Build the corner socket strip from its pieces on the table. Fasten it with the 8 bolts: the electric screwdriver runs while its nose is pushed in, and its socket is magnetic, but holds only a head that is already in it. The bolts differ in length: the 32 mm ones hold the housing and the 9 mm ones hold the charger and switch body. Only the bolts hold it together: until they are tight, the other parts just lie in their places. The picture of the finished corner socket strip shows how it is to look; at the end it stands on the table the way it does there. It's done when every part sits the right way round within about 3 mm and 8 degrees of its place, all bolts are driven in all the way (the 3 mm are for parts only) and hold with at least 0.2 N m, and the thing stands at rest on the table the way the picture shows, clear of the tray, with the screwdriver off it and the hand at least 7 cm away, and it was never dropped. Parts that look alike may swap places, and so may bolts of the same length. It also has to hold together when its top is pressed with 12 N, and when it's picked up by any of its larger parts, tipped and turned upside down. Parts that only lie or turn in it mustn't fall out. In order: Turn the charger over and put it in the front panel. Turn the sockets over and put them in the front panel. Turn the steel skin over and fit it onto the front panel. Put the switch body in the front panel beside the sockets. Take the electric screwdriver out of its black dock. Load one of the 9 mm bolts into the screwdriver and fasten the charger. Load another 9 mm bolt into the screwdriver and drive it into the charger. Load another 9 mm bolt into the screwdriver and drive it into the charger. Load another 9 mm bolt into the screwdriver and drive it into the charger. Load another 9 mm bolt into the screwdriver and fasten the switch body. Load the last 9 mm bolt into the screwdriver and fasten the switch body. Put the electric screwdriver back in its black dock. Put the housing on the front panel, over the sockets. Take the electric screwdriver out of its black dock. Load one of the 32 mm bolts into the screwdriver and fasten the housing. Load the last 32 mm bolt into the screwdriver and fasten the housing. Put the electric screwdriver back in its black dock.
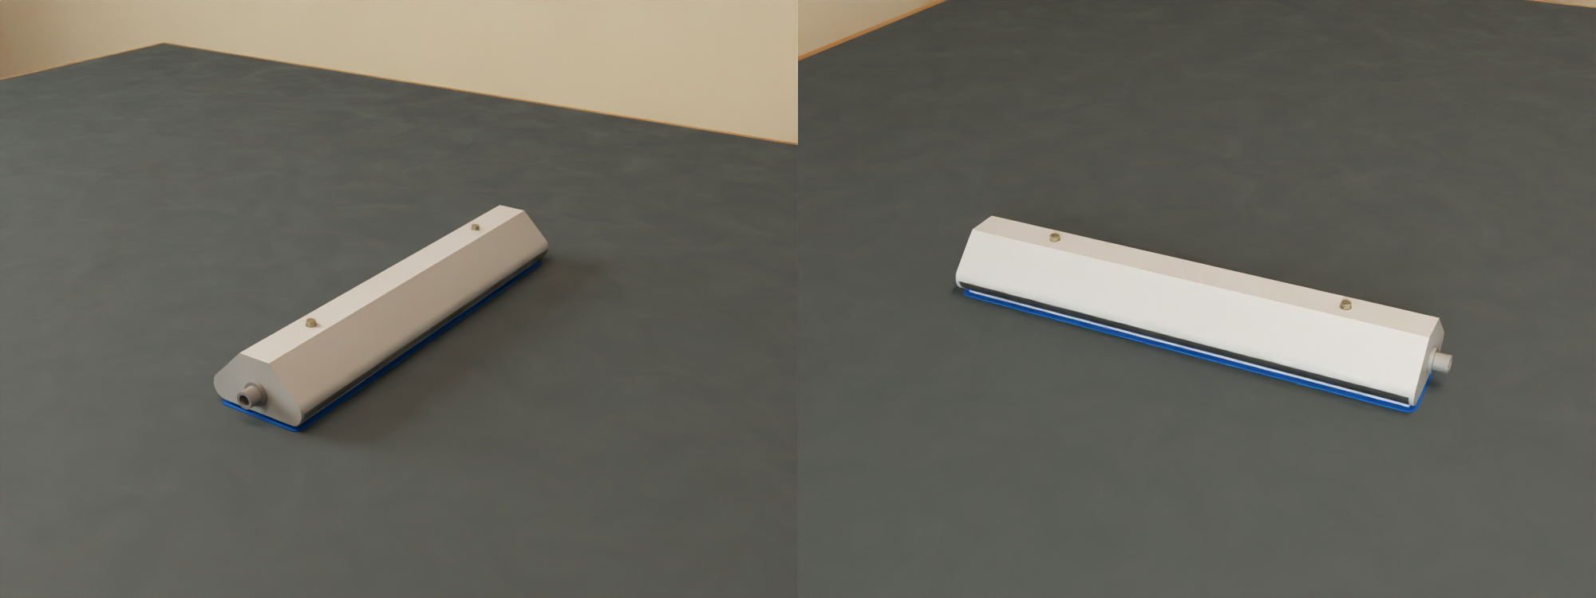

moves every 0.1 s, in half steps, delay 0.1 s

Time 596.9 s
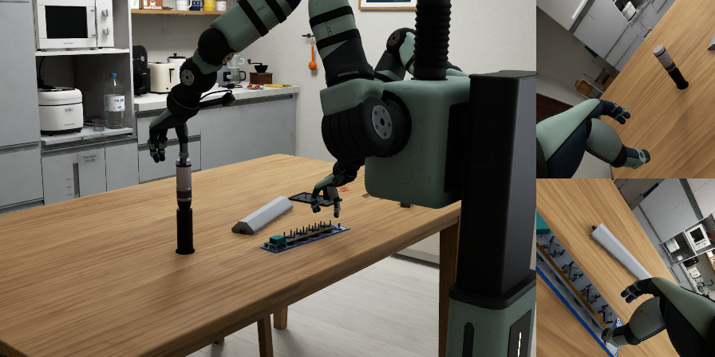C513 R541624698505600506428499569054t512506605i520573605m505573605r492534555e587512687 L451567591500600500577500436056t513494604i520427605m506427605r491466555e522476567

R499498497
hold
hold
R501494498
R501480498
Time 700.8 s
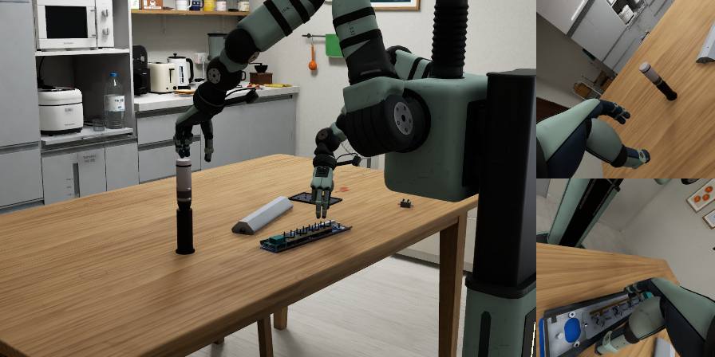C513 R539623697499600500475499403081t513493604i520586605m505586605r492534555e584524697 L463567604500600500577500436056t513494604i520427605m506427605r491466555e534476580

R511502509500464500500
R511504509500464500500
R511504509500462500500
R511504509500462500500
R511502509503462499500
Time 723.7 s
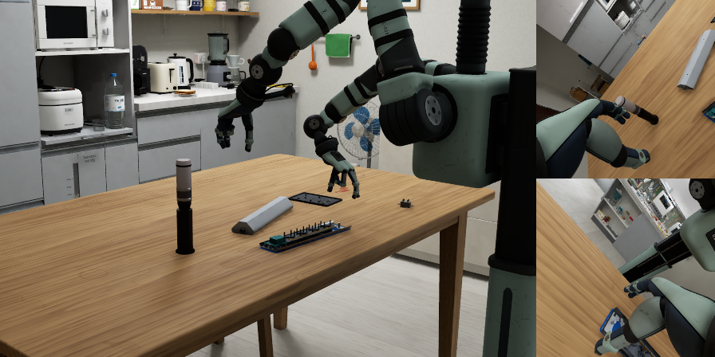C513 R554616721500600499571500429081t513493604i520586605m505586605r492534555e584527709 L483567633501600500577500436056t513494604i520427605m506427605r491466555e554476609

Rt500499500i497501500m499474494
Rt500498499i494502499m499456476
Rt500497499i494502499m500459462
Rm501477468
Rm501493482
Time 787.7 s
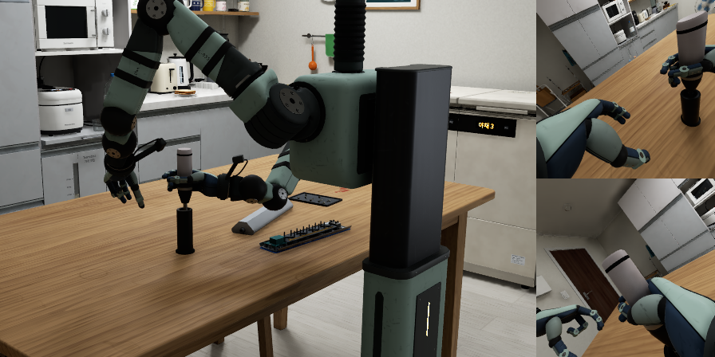C513 R443594648426498432433487573000t514547599i518560605m504535601r491542598e528574707 L424598625529592525564500423056t513494604i520427605m506427605r491466555e450494586

hold
hold
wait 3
R502500501
R502504501
R501506498
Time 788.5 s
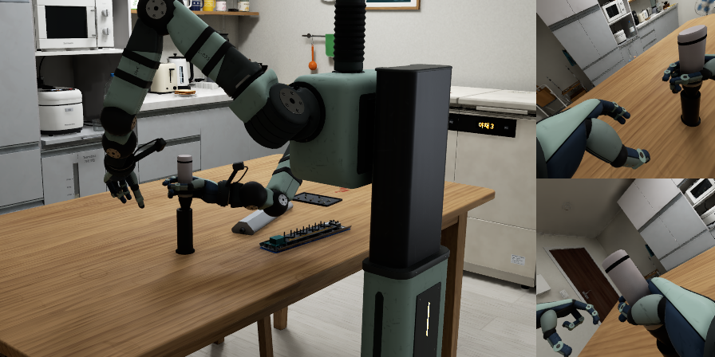C513 R443597648426498432433487573000t514547599i518560605m504535601r491542598e528576706 L424598625529592525564500423056t513494604i520427605m506427605r491466555e450494586

R501504498
R503502499
R504502500
R503504502
R502504501
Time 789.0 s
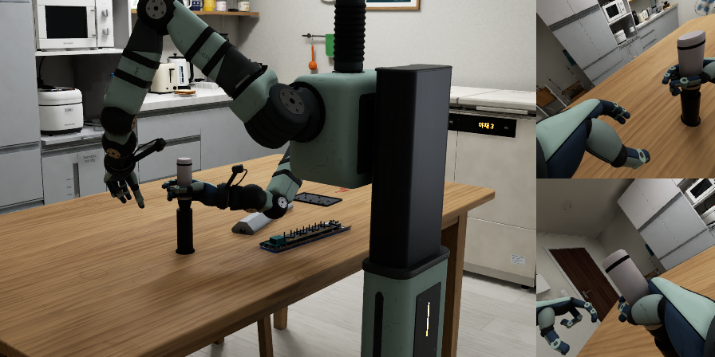C513 R443598648426498432433487573000t514547599i518560605m504535601r491542598e528577705 L424598625529592525564500423056t513494604i520427605m506427605r491466555e450494586

hold
R504502500
hold
hold
R502498501
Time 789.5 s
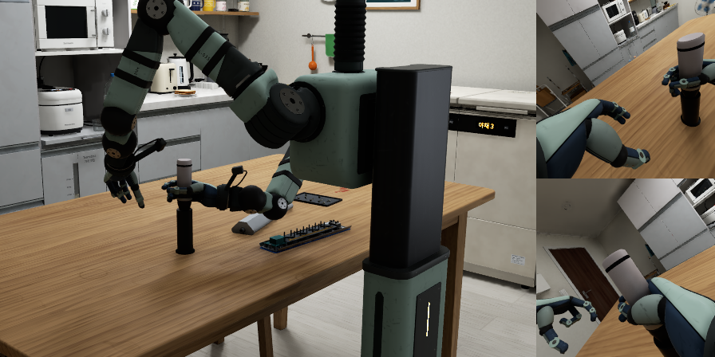C513 R442599648426498432433487573000t515547599i518560605m504535601r491542598e528577705 L424598625529592525564500423056t513494604i520427605m506427605r491466555e450494586

hold
hold
R504498500
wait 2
Rt503527482m502489494
Rt501514493i500498500m501494497
Rt499500500i500501500m500500499
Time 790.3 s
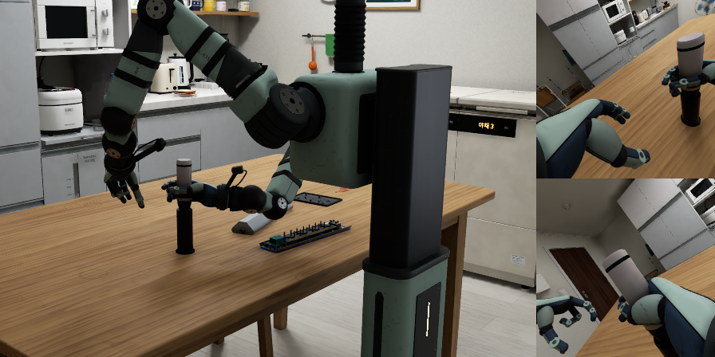C513 R442599648426498432433487573000t515547600i518560605m504536602r491542598e528577705 L424598625529592525564500423056t513494604i520427605m506427605r491466555e450494586

Rt499500500m500500499r500501500
Rt499501499m500500499
Rt500502499i500501500r500502500
Rt500502498m500501500r500502500
Rt499496500i500505500m500506501r500506501
Rt498482502i500510500m499514502r500509502
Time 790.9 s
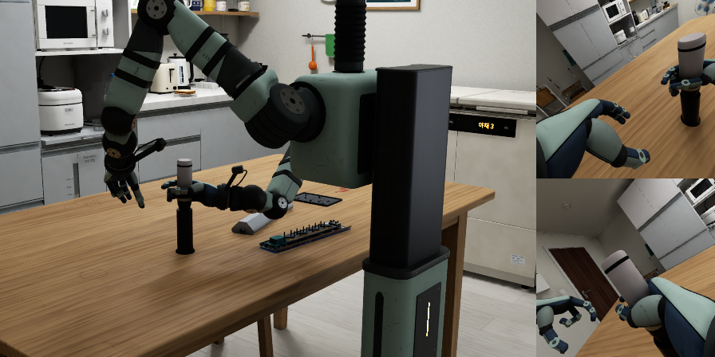C513 R442599648426498432433487573000t515543601i518563605m503538602r490544598e528577705 L424598625529592525564500423056t513494604i520427605m506427605r491466555e450494586

Rt497472503i500515500m500522502r500512503
Rt498472502i500517499m500520502r499515503
Rt499481502i500511500m501518502r499517502
Rt500487501i500508500m500514501r499516501
Rt500490501i500506500m500513501r500514500
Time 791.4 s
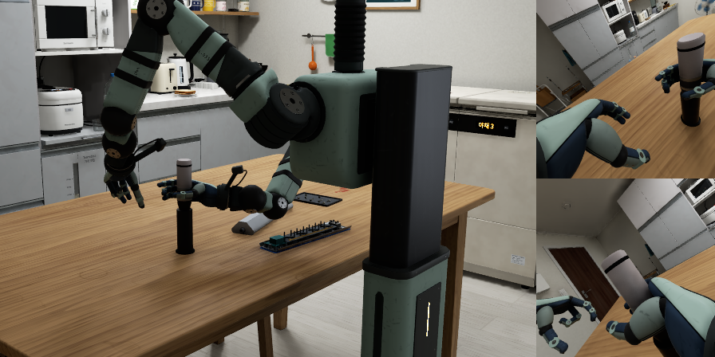C513 R442599648426498432433487573047t513513604i518582605m503563605r490562602e528577705 L424598625529592525564500423056t513494604i520427605m506427605r491466555e450494586

Rt500490500i500505499m500512500r500513500
Rt500489500m500511500r500512500
Rt500488500m500511500r500510500
Rt500489498m500511500r500508500
Ri500503499r500507499
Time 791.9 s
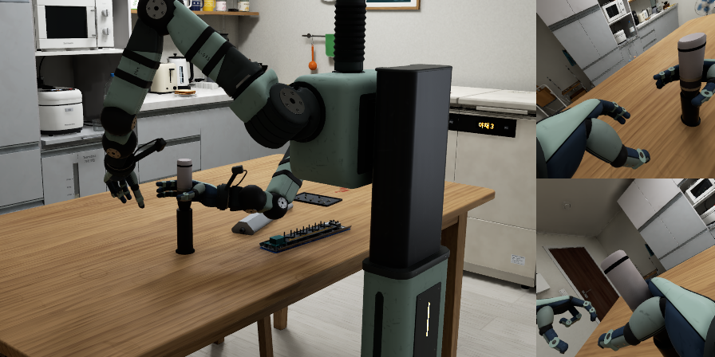C513 R442599648426498432433487573075t513497605i518587605m503582605r489583603e528577705 L424598625529592525564500423056t513494604i520427605m506427605r491466555e450494586

Ri500504499
Rt500498500
Rr500501500
Ri499500500
Ri500499500
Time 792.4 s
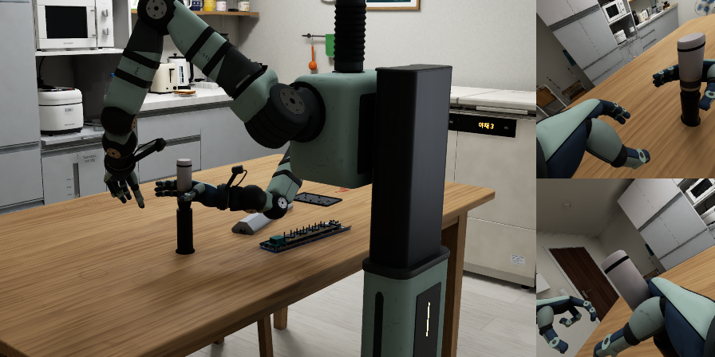C513 R442599648426498432433487573081t512489603i518590604m503589605r489590602e528577705 L424598625529592525564500423056t513494604i520427605m506427605r491466555e450494586

hold
R503498502
R507498504
R512498507
R515498511
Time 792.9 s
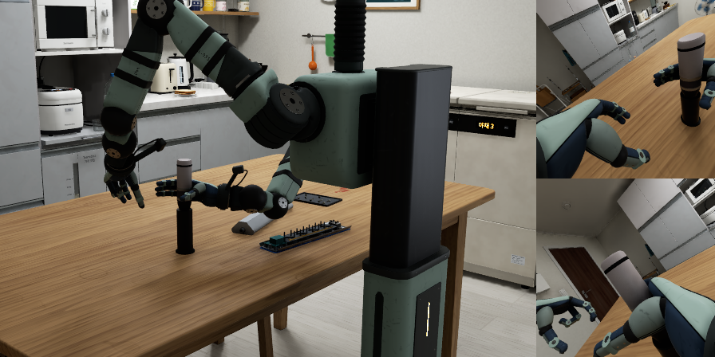C513 R443599648426498432433487573081t512489603i518589604m503589605r489590602e528577705 L424598625529592525564500423056t513494604i520427605m506427605r491466555e450494586

R523498520
R536498529
R546498540
R555500549e547494538
R561502555e565500543
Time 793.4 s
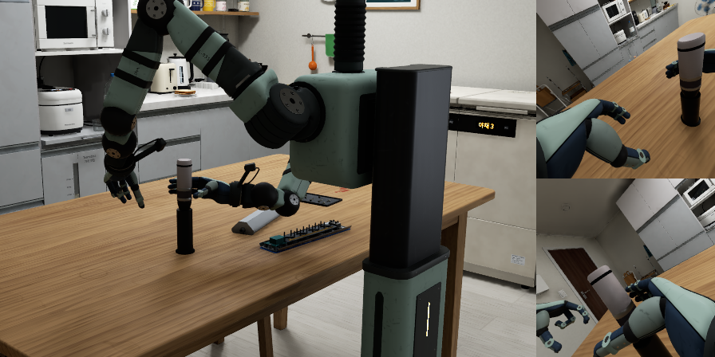C513 R451599656426498433433487573081t512490603i518589604m503589605r489590602e533575711 L424598625529592525564500423056t513494604i520427605m506427605r491466555e450494586

R565502555
R558500548
R546500540499500502500e552492527
R530500524
hold
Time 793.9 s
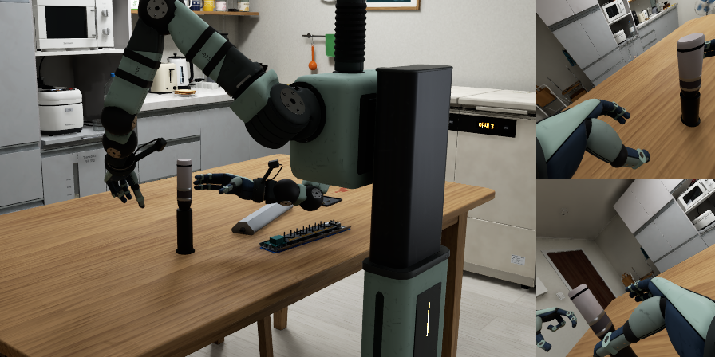C513 R465600669426498433433487574081t512490603i518589604m503589605r489590602e549573721 L425598625529592525564500423056t513494604i520427605m506427605r491466555e450494586

hold
R500500500
hold
hold
hold
R503498499
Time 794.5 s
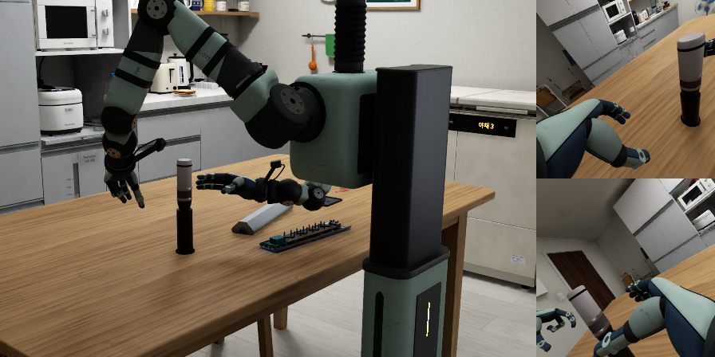C513 R466600670426498433433487573081t512490603i518589604m503589605r489590602e551573721 L424598625529592525564500423056t513494604i520427605m506427605r491466555e450494586

hold
R503488499 L497482496
R503476502 L491462492
R507474508497496496500 L486444492493496508500
R506482517495490493500 L487432495487490515500
R507496525491486491500 L487424502481486521500
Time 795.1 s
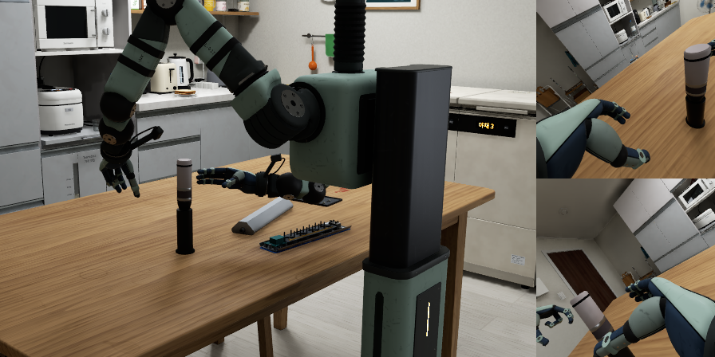C513 R466596670427498431432489572081t512490603i518589604m503589605r489590602e552570723 L422590624525594522566500425056t513494604i520427605m506427605r491466555e455489585

R507508529492484489500 L489422508477486524500
R499516518492486489500 L490426510476486523500
R487514502495490493500 L491432511477486521500
R482508487497494496500 L491444509481490517500
R483500481499498497500 L492460507489492512500
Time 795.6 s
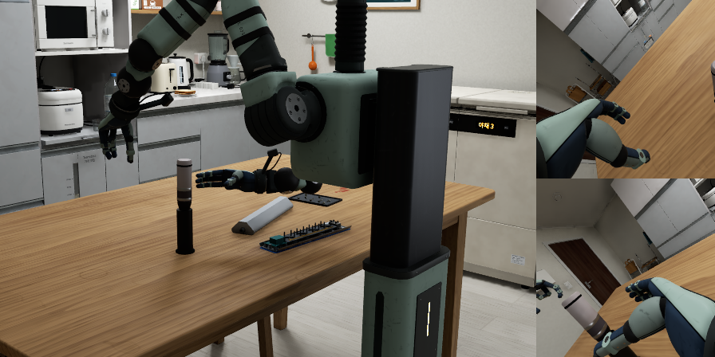C513 R465598674436499423423499564081t512490603i518589604m503589605r489590602e554562727 L418571626504600504575500434056t513494604i520427605m506427605r491466555e480476598

R490498485 L496478503494496506500
L500492500496498503500
L501498498
hold
hold
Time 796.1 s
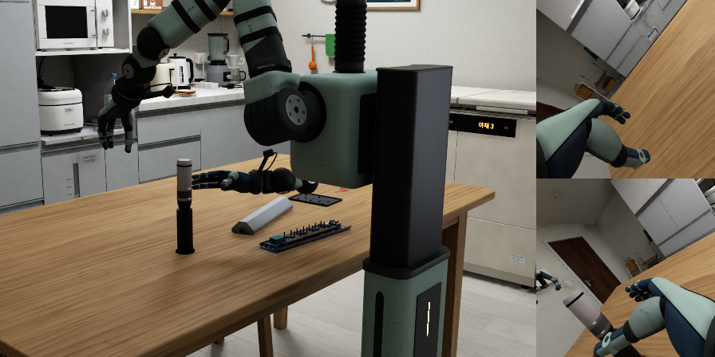C513 R463598672436500423423500564081t512490603i518589604m503589605r489590602e551562726 L417567626500600500577500436056t513494604i520427605m506427605r491466555e488475602

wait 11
R500500496
R490500485
R479500472
R470500463e470518483
R466500458
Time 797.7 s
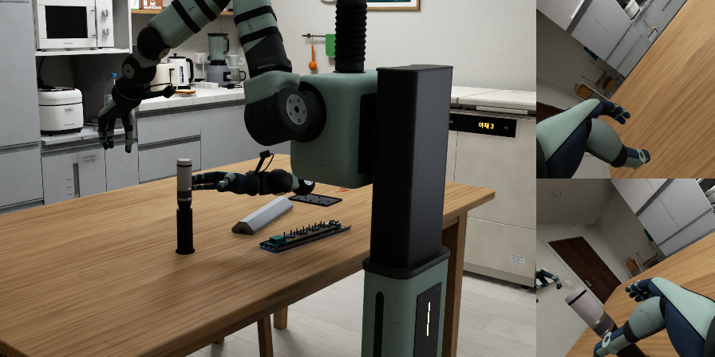C513 R460599668436500423423500564081t512490603i518589604m503589605r489590602e548563724 L417567626500600500577500436056t513494604i520427605m506427605r491466555e488475602

R465500455
R465500455
R467500456
R467498456
R469500457
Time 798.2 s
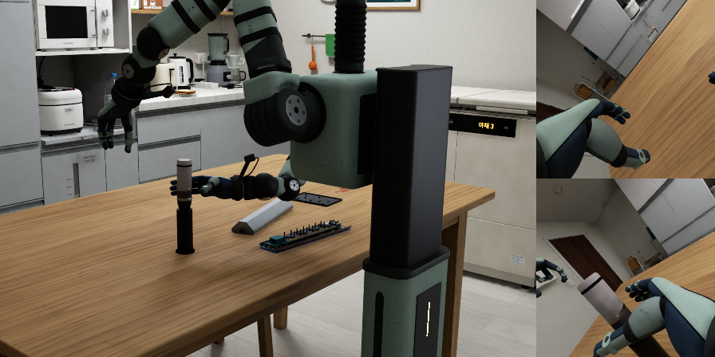C513 R451599657436500423423500564081t512490603i518589604m503589605r489590602e539567718 L417567626500600500577500436056t513494604i520427605m506427605r491466555e488475602

R470500460
R474498465
R479500472498502499500
R488500484
R498498495
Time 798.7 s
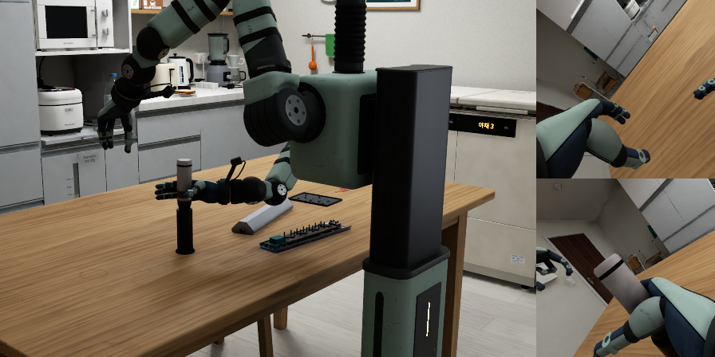C513 R443599648436499423423501564081t512490603i518589604m503589605r489590602e531570711 L417567626500600500577500436056t513494604i520427605m506427605r491466555e488475602

hold
hold
hold
Rt500502501i500493502m500498500r500497500
Rt500504501i500490501m500495500r500495500
Rt500505501r500495500
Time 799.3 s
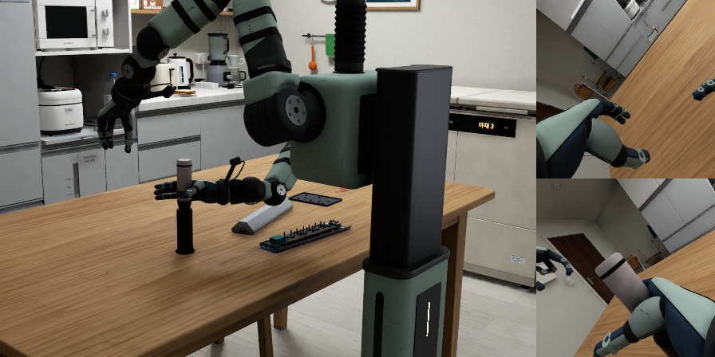C513 R443599648436499423423501564081t513490603i518588604m503589605r489590602e530570711 L417567626500600500577500436056t513494604i520427605m506427605r491466555e488475602

Rt500505501i500495500m500495500r500495500
Ri500495500m500495500r500495500
Ri500494500m500495500r500495500
Ri500494500m500495500r500495500
Rt500502500i500494500m500495500r500495500
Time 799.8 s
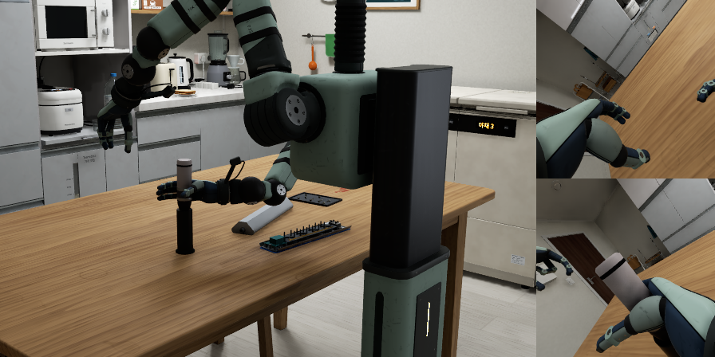C513 R443599648436499423423501564070t513496605i518575605m503581605r489581602e530570711 L417567626500600500577500436056t513494604i520427605m506427605r491466555e488475602

Rt500502499i500494500m500495500r500495500
Rt500503499i500495500m500495500r500495500
Rt500503500i500495500m500495500r500495500
Rt500505500i500495500m500495500r500495500
Rt500505500i500495500m500495500r500495500
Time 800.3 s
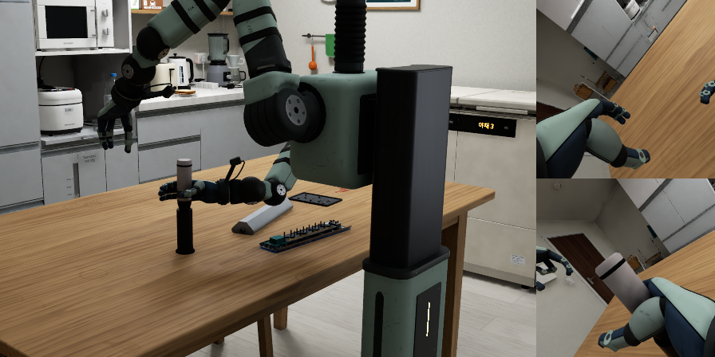C513 R443599648436499423423501564058t513500604i518567605m503573605r489574602e530570711 L417567626500600500577500436056t513494604i520427605m506427605r491466555e488475602

Ri500495500m500495500r500495500
Rt500504500i500495500m500495500r500495500
Rt500505500i500496500m500495500r500495500
Rt500505500i500496500m500495500r500495500
Rt500505500i500496500m500495500r500495500
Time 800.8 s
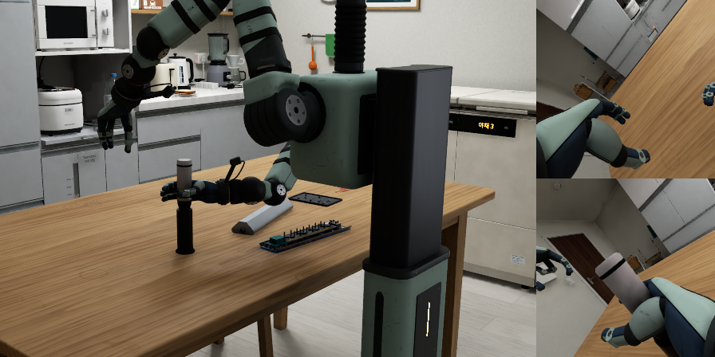C513 R443599648436499423423501564045t513505605i518560605m503567605r489567602e530570711 L417567626500600500577500436056t513494604i520427605m506427605r491466555e488475602

Rt500505500i500496500m500495500r500495500
Rt500505500i500496500m500495500r500495500
Rt500505500i500496500m500495500r500495500
Rt500505500i500495500m500495500r500495500
Rt500505500i500495500m500495500r500495500
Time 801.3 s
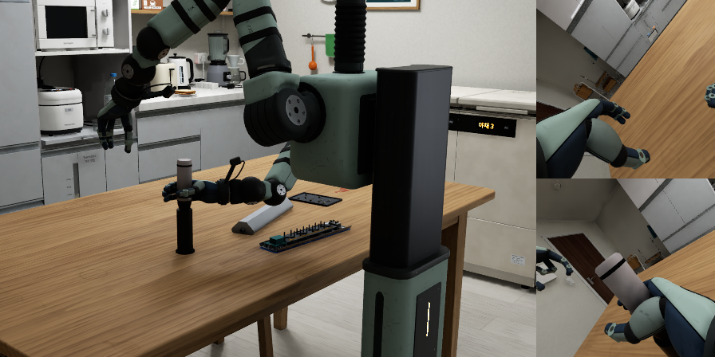C513 R443599648436499423423501564031t513513605i518554605m503559605r490559602e530570711 L417567626500600500577500436056t513494604i520427605m506427605r491466555e488475602

Rt500506500i500495500m500495500r500495500
Rt500506500i500501500m500495500r500495500
Rt500506500i500502500m500495500r500495500
Rt500506500m500494500r500495500
Rt500506500m500494500r500495500
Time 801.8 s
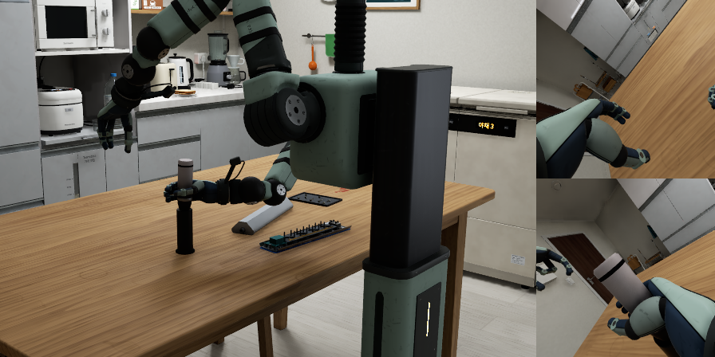C513 R443599648436499423423501564017t513521605i518551605m503551606r490551602e530570711 L417567626500600500577500436056t513494604i520427605m506427605r491466555e488475602

Rt500506500m500494500r500495500
Rt500506500m500495500r500495500
Rt500504500r500496500
Rt501516494i499490496m500496497r500497499
Rt503530484i499481491m501492494r501495498
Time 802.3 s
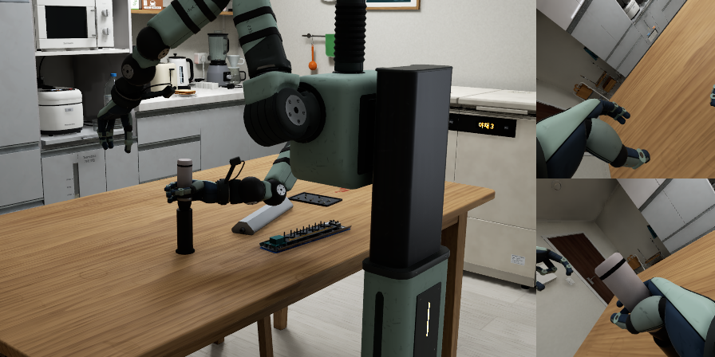C513 R443599648436499423423501564006t513529605i518552605m503543606r489544603e530570711 L417567626500600500577500436056t513494604i520427605m506427605r491466555e488475602

Rt505536476i499477488m501490493r501493497
Rt504527482i499482491r501492496
Rt504524484
Rt504522486i499480490
Rr501497499
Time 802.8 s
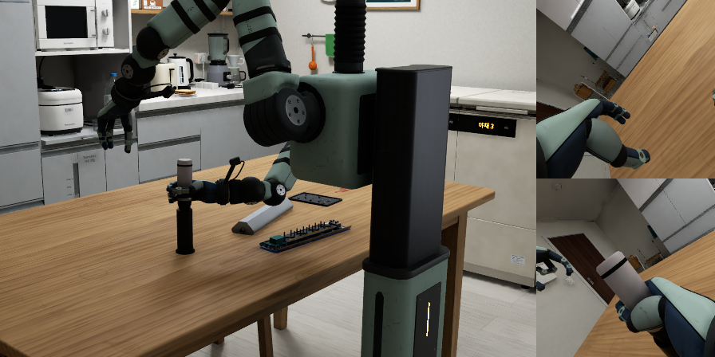C513 R443599648436499423423501564000t513542599i518545603m504537601r489540600e530570711 L417567626500600500577500436056t513494604i520427605m506427605r491466555e488475602

Rt504523486i498479489m501495498r501497499
Rm501494497
R503492499i499478488
R503474499
R504452500500500500500m501495497
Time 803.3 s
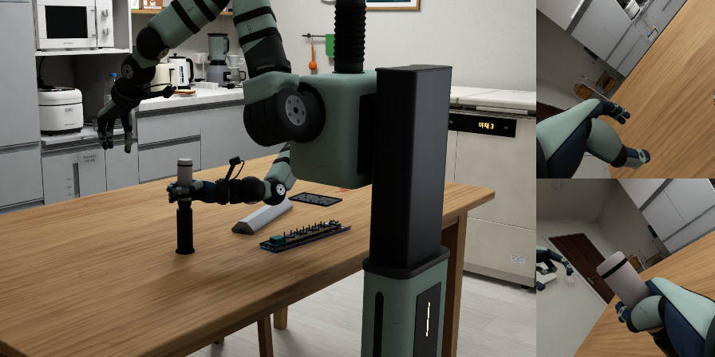C513 R443598648436500423423501564000t513541600i518544603m504535601r490539600e530570711 L417567626500600500577500436056t513494604i520427605m506427605r491466555e488475602

R504436500
R503430499m501494496
R503428499e505454519
R504428500501500498500t504524486
R504428500
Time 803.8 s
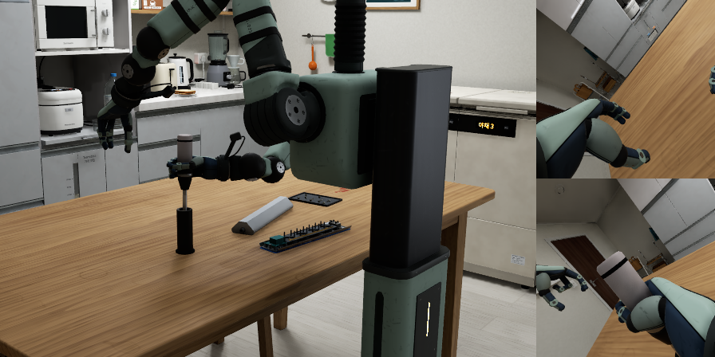C513 R443582648436499423423501564000t513541600i518544603m504534601r490538599e531560715 L417567626500600500577500436056t513494604i520427605m506427605r491466555e488475602

R503428499
R503432499
R503436499
R504448497t504524486m501495496
R502462497
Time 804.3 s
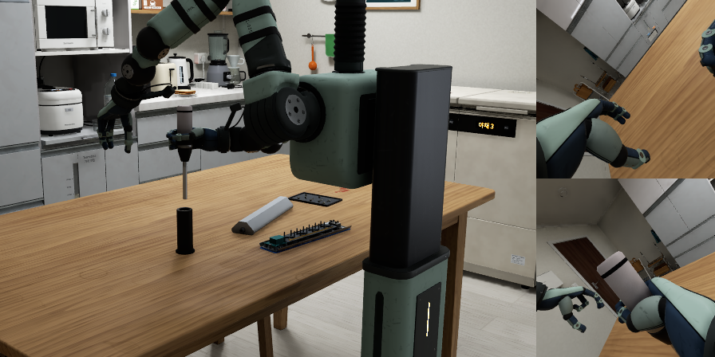C513 R444565648436500423423501564000t513541600i518544603m504533600r490538599e532546719 L417567626500600500577500436056t513494604i520427605m506427605r491466555e488475602

R501482498
Rt505523486
hold
Rt505523487m501495496
hold
Rm501494496
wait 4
Rm501494495r501498500
Rt505523487
Ri498479487
Rr500497498
hold
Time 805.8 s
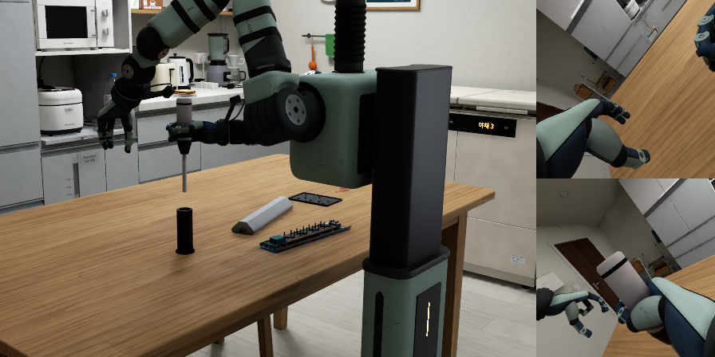C513 R443562648436500423423501564000t513540600i518544603m504532599r491539600e533542719 L417567626500600500577500436056t513494604i520427605m506427605r491466555e488475602

Ri498479488
Rr500498500
Rt505522488
hold
Rr501496499
Rr501496498
hold
Rr501496498
Ri498479487m501494495r501497499
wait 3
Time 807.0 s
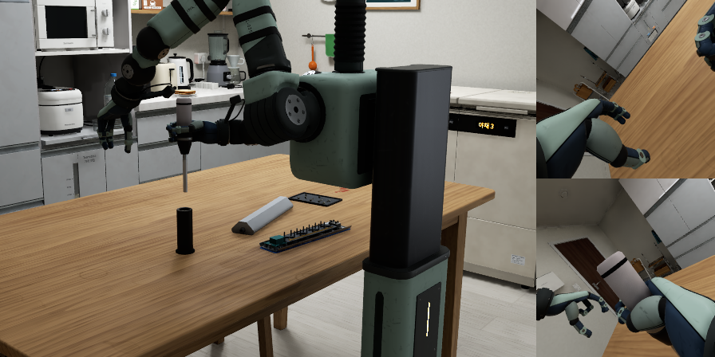C513 R443562648436500423423501564000t513540601i518543603m505531598r490537600e533542719 L417567626500600500577500436056t513494604i520427605m506427605r491466555e488475602

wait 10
Rr501496498
Rm501494494
hold
Ri498479487r501497499
Rt506523487m500495496
hold
Rr500497498
hold
hold
Ri498478487
R503494499
R503484499
R503476499i498478486
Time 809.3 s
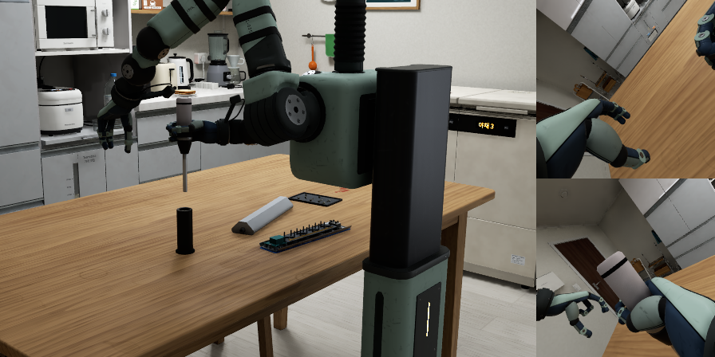C513 R443561648436500423423501564000t513540601i518543603m504531597r490537599e533542719 L417567626500600500577500436056t513494604i520427605m506427605r491466555e488475602

R503474499
R503478499
hold
hold
hold
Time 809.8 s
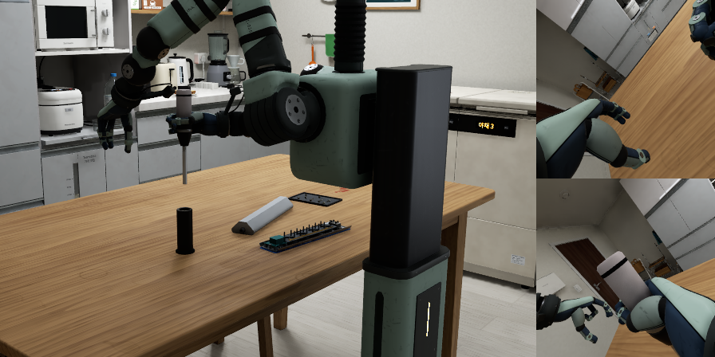C513 R443557648436500423423501564000t513540601i518543603m504531597r490537599e533538720 L417567626500600500577500436056t513494604i520427605m506427605r491466555e488475602

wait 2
B500499500
B500495500
Ri498478486 B499488500
B498480500
B497473500
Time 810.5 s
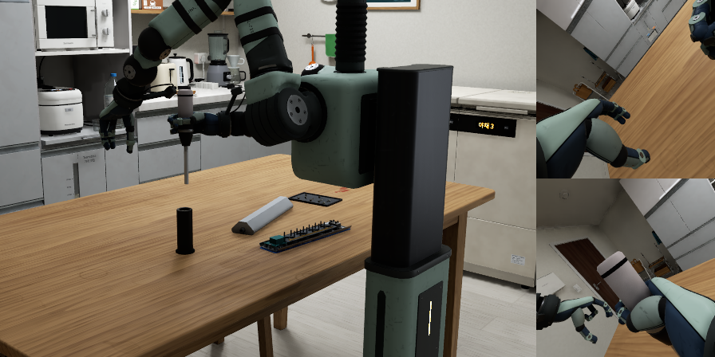C513 R444557649436500423423501564000t513540601i518543603m504531597r490537599e535538721 L418567627500600500577500436056t513494604i520427605m506427605r491466555e489475604

R510496503 B497467500
B497461500
B496455500
B496450500
Ri498477485 B495445500
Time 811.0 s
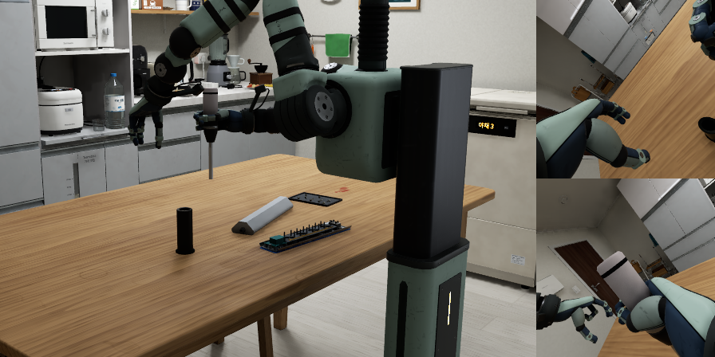C513 R458557662436500423423501564000t513540601i518543603m504531597r490537599e548538734 L431567640500600500577500436056t513494604i520427605m506427605r491466555e503475617

B495441500
B494437500
B494434500
B494431501
B494429501
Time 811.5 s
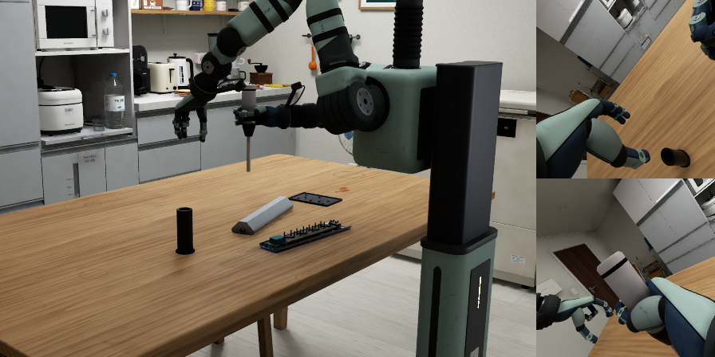C513 R484557687436500423423501564000t513540601i518543603m504531597r490537599e571538757 L457567665500600500577500436056t513494604i520427605m506427605r491466555e526475639

B494427500
B494427500
B494427500
B493428500
B493429500
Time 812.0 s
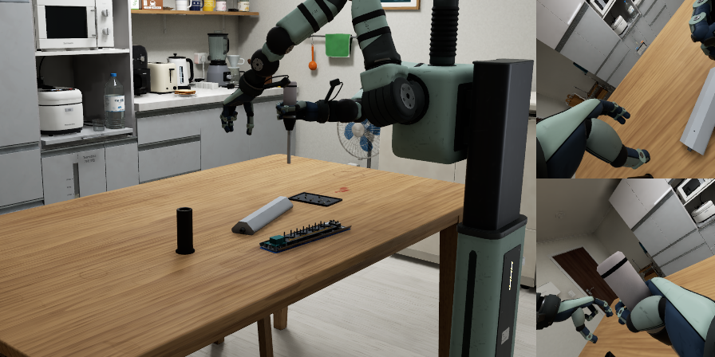C513 R511557715436500423423501564000t513540601i518543603m504531597r490537599e598538784 L484567693500600500577500436056t513494604i520427605m506427605r491466555e553475666

B494431500
B495434500
Rm500496497 B495438500
B495442500
B495446500
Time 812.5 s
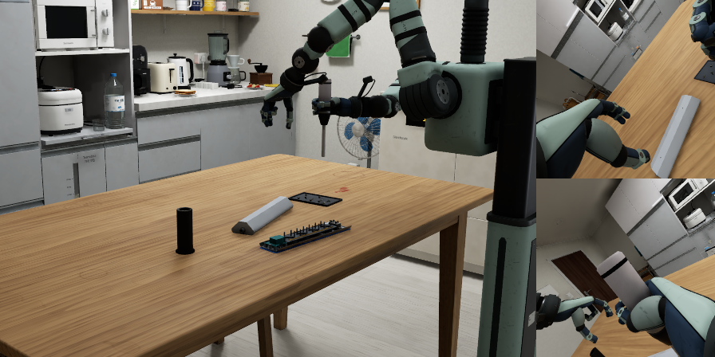C513 R536557740436499423423501564000t513540601i518543603m504531598r490537599e624538809 L510567718500600500577500436056t513494604i520427605m506427605r491466555e578475692

B495450500
B496456500
B497462500
Rr500498499 B497468500
B498475501
